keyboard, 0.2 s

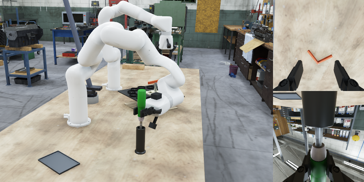R 27 408 1043, -66 0 -75, 75 0 -66, 28. L 223 336 2020, 0 100 -1, -99 0 -14, 70. Camera 596, 1 29 96, 100 -2 0

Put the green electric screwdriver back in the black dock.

R> f16 x28
